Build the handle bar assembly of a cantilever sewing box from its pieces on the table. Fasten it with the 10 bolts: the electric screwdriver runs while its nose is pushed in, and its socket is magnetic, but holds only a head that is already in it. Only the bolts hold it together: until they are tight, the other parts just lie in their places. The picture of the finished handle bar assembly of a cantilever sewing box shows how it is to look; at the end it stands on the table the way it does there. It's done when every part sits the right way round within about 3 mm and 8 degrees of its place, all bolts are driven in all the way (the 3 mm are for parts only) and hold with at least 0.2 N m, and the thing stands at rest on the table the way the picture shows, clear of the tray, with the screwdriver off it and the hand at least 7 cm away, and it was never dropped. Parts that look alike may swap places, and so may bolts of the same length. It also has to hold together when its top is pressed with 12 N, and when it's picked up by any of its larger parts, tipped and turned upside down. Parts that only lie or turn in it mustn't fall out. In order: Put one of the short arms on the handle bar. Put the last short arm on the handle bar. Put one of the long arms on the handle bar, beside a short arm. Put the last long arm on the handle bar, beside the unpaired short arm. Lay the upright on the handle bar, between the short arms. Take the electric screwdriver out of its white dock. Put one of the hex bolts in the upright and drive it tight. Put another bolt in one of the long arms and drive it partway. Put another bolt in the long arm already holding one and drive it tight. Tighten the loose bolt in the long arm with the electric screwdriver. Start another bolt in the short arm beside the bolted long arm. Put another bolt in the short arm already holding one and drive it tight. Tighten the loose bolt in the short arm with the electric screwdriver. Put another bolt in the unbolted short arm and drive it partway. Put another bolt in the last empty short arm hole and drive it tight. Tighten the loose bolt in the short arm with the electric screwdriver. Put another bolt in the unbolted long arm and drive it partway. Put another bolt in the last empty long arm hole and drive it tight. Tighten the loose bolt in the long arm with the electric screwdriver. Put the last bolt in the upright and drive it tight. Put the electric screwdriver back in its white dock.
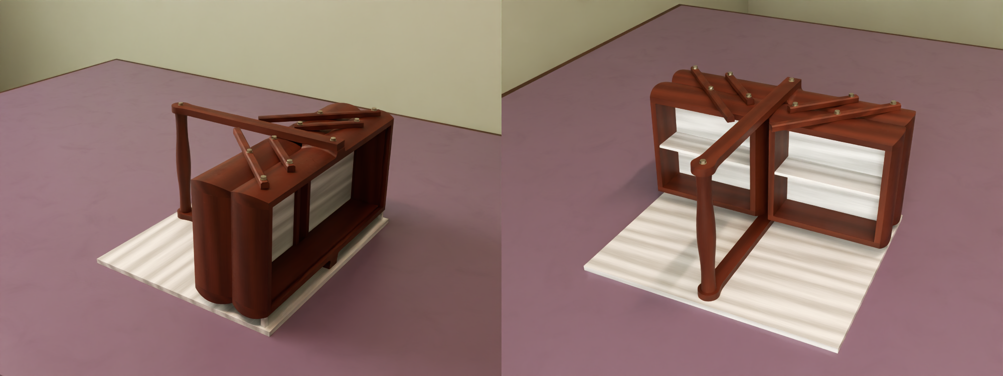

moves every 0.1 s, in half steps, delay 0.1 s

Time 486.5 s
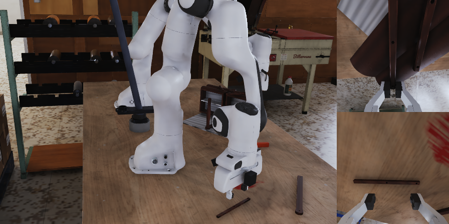C520 R560656491500600499574501567060e532510542 L613627670498600499490500599008e519525722

hold
L500504500
L500504500
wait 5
Le500500494
hold
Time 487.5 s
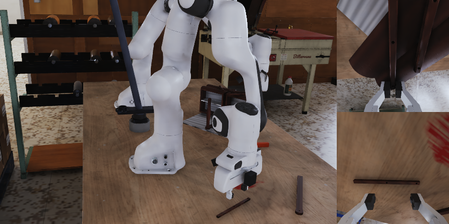C520 R560656491500600499574501567060e532510542 L613627670498600499490500599008e519525722

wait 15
L500502500
L500500500
hold
L500500500500500500514
L500500500500500500509
hold
